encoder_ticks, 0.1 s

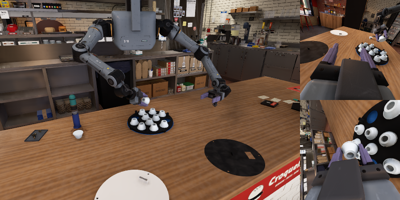R joints 66 26 -97 73 -51 40 77, 425 0 146, -44 72 -55, 69 -13 -71, 54. L joints 28 55 -63 55 13 71 60, 530 383 168, 48 -88 0, -88 -48 0, 72. Torso joints 495. Base. Camera 1487 -199 597, -90 20 -38, 21 98 0
2804,2338,944,2880,1465,2501,2921,54,2363,2677,1332,2669,2191,2861,2733,72,495,0,0,2048

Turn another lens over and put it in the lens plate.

2847,2325,901,2901,1442,2460,2875,38,2363,2677,1331,2670,2191,2860,2733,72,495,0,0,2048
